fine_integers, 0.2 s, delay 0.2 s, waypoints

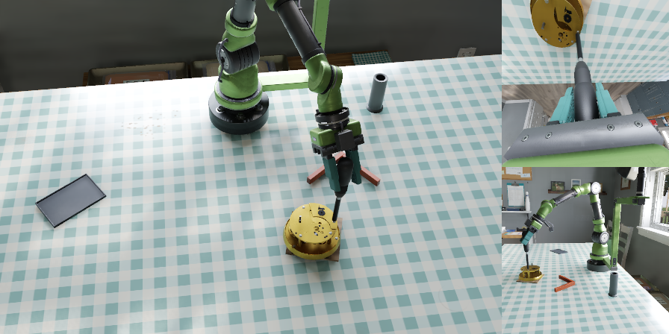R 459 181 991, 55 16 -82, -28 96 0, 39. Camera 1229 -98 1974, -64 7 -76, 11 99 0
45927,18135,99114,-3613,25047,1137,3894

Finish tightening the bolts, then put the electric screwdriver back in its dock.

48370,16884,99120,-3640,25048,1126,2916
